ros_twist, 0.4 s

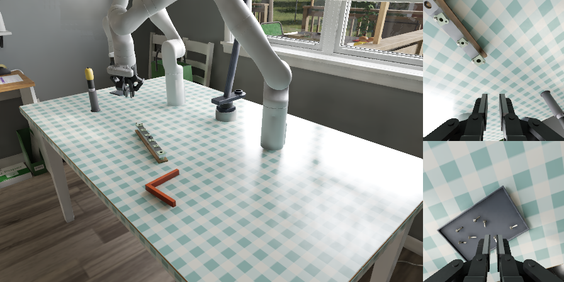R 187 -710 845, 0 0 -100, 94 -34 0, 8. L 426 -115 955, -18 -38 -91, 71 -69 15, 15. Camera 981 1032 1339, -59 -68 -44, -76 65 -1

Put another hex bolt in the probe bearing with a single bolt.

right_twist: {linear: {x: -0.035, y: -0.014, z: -0.040}, angular: {x: 0.00, y: 0.00, z: 0.05}}
right_gripper: {position: 0.009}
left_twist: {linear: {x: 0.000, y: 0.000, z: 0.000}, angular: {x: 0.00, y: 0.00, z: 0.00}}
left_gripper: {position: 0.015}
